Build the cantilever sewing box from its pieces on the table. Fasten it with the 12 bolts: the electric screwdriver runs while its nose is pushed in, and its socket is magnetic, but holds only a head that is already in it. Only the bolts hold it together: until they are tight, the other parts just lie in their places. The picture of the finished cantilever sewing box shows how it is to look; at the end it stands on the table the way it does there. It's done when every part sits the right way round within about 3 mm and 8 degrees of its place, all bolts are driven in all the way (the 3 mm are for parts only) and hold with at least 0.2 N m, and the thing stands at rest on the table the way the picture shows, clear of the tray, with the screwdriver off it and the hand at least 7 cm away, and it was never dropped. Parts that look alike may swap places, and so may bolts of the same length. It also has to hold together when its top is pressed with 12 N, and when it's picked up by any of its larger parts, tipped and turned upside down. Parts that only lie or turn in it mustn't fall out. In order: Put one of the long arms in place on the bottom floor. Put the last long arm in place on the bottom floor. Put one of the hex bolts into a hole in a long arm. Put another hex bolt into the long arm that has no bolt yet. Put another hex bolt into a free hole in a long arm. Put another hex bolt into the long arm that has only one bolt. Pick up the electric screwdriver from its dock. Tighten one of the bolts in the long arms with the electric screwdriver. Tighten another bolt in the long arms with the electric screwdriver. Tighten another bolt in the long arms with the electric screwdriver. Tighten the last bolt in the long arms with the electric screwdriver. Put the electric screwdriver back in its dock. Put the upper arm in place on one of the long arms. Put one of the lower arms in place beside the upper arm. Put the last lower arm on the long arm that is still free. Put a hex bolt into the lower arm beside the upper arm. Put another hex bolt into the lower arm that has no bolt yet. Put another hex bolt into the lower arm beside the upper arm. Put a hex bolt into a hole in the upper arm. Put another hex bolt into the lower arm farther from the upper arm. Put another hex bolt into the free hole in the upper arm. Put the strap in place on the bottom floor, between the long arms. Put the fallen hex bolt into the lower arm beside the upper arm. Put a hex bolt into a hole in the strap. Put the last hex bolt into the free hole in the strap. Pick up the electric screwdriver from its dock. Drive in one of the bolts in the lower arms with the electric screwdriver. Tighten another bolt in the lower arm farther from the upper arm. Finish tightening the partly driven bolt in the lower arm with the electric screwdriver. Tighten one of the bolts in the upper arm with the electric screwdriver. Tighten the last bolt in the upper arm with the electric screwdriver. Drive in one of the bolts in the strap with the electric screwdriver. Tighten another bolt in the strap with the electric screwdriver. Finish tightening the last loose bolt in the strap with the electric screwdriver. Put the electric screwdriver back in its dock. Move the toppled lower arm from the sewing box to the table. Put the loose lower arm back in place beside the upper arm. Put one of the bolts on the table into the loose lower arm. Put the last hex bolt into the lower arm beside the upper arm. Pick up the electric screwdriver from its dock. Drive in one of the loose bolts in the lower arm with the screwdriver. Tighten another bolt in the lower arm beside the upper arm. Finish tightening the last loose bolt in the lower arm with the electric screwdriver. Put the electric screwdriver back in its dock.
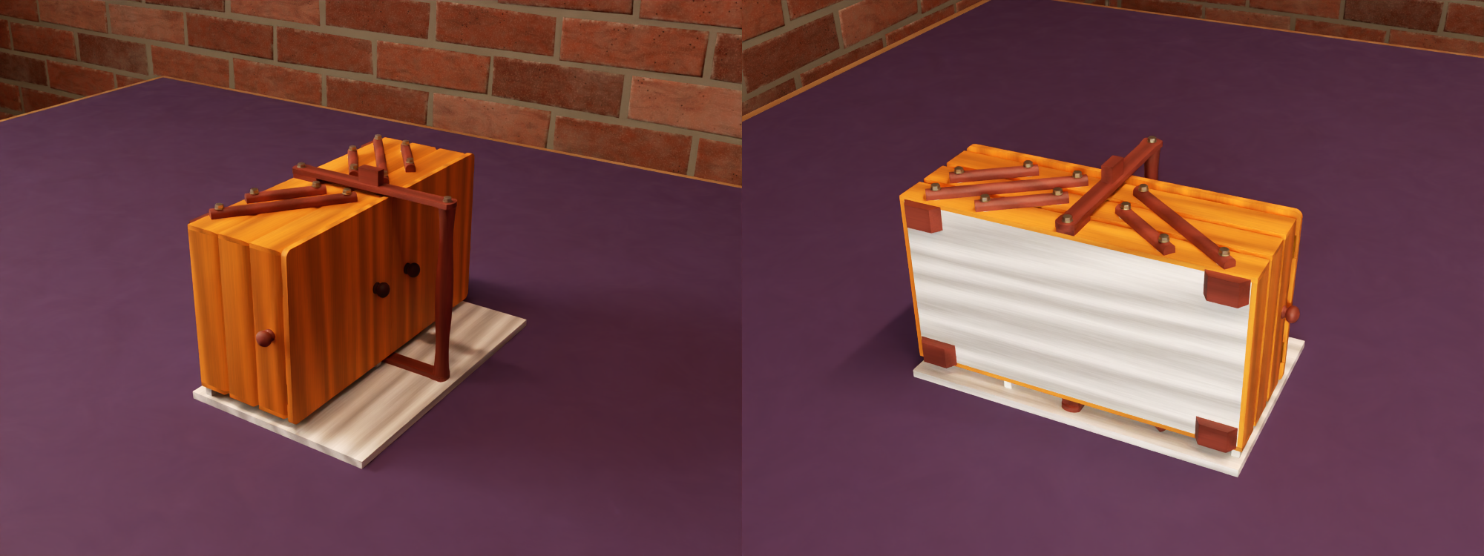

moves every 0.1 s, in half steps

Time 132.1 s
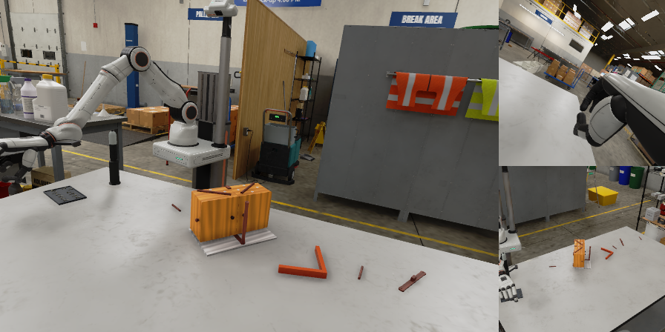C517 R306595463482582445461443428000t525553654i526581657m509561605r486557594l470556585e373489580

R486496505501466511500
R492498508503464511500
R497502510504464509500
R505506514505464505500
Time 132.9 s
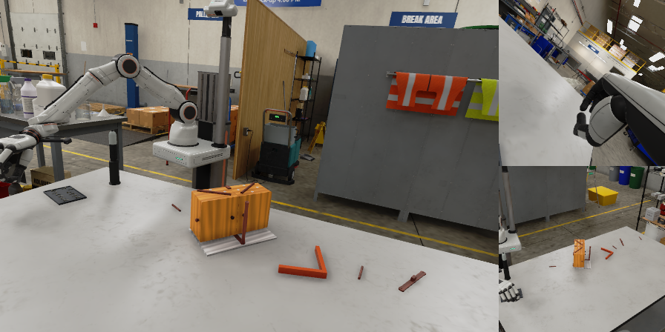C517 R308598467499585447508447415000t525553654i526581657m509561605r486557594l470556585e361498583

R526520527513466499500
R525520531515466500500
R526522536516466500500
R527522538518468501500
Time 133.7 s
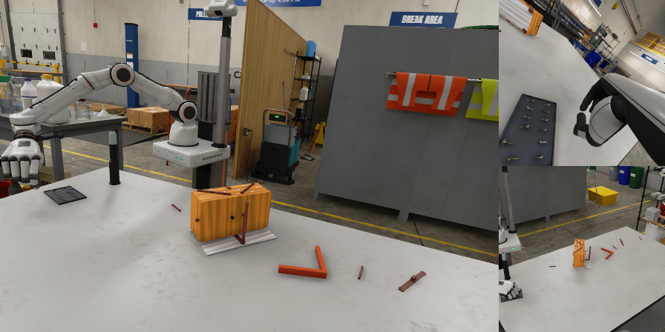C517 R321610484518596477553471420000t525553654i526581657m509561605r486557594l470556585e356507581

R526524544524470502500
R522520543524472502500
R522518541524474502500
R521516540526472505500
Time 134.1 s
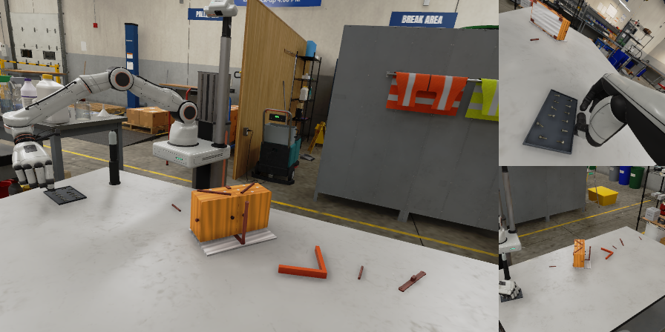C517 R326615494519598498569485429000t525553654i526581657m509561605r486557594l470556585e355512578

R519514540525472507500
R516514535523476506500
R516514527521478506500
R512510518515486504500
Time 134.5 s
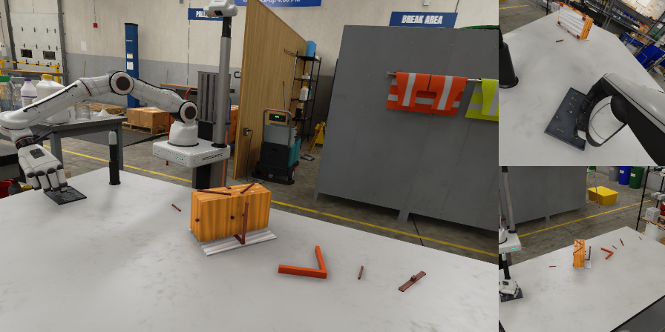C517 R329619503513598518582500442000t525553654i526581657m509561605r486557594l470556585e357516574

R504502507506494502500
hold
hold
hold
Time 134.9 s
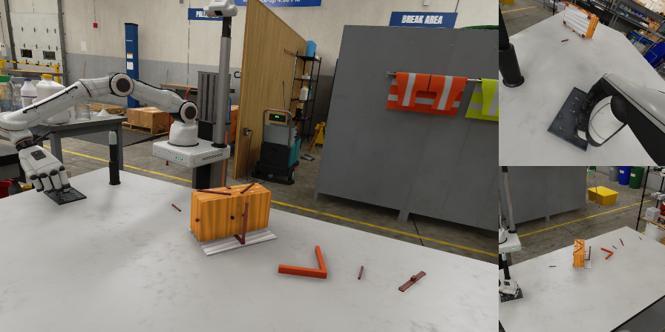C517 R329619504512597521583502444000t525553654i526581657m509561605r486557594l470556585e357517573

hold
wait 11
R504498507499502498500
R510500517496504493500
R511504521493504488500
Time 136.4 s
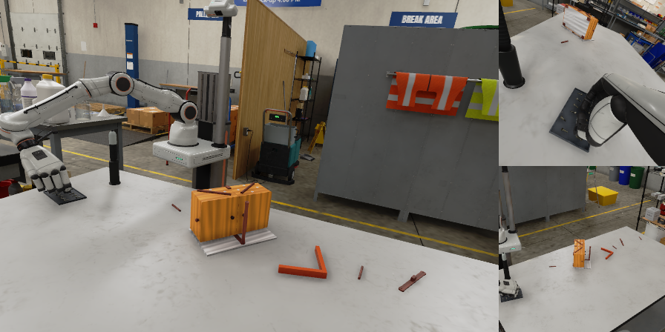C517 R330619505515597519582499443000t525553654i526581657m509561605r486557594l470556585e357515574

R510510519491504487500
R507512514494504492500
R504510507
R502506501
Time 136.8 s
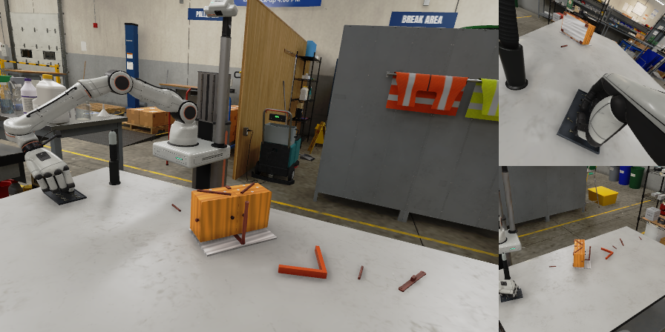C517 R332621508521597514581491441000t525553654i526581657m509561605r486557594l470556585e355515576

hold
R501498502
R501498502t500500501
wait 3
R501500502
hold
Rt499499500
R502502501
hold
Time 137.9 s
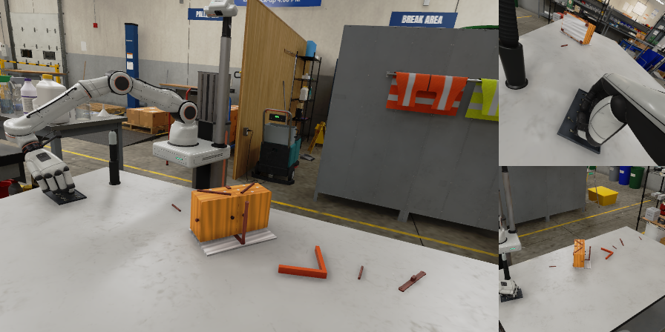C517 R332622508521597515581492441000t525553654i526581657m509561605r486557594l470556585e355515576

hold
Rt499499501
hold
R501498502
hold
Rt499499501
hold
R500500500t500499501
